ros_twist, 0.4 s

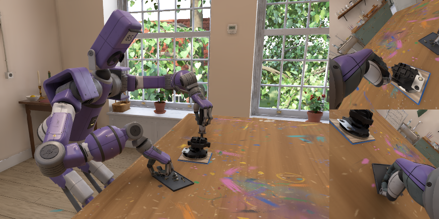R 471 -178 759, 0 0 -100, 96 29 0, 0, tips 17 36 106, 18 58 108, 6 44 74, -10 40 66. L 570 109 915, 2 -3 -100, -87 50 -3, 21, tips 15 -27 124, 24 -62 125, 7 -65 125, -10 -43 56. Base. Camera 816 -1068 1256, -34 91 -22, 94 34 -1

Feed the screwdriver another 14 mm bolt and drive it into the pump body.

right_twist: {linear: {x: 0.000, y: 0.000, z: 0.000}, angular: {x: 0.00, y: 0.00, z: 0.00}}
right_gripper: {position: 0.000}
right_thumb: {thumb_x: 0.000, thumb_y: 0.000, thumb_z: 0.000}
right_index: {index_x: 0.000, index_y: 0.000, index_z: 0.000}
right_middle: {middle_x: 0.000, middle_y: 0.000, middle_z: 0.000}
right_ring: {ring_x: 0.000, ring_y: 0.000, ring_z: 0.000}
left_twist: {linear: {x: 0.014, y: 0.045, z: 0.011}, angular: {x: -0.37, y: 0.14, z: 0.00}}
left_gripper: {position: 0.006}
left_thumb: {thumb_x: -0.001, thumb_y: 0.005, thumb_z: 0.002}
left_index: {index_x: -0.001, index_y: -0.004, index_z: 0.001}
left_middle: {middle_x: 0.000, middle_y: -0.003, middle_z: 0.002}
left_ring: {ring_x: 0.000, ring_y: 0.000, ring_z: 0.000}
cmd_vel: {linear: {x: 0.000, y: 0.000}, angular: {z: 0.000}}
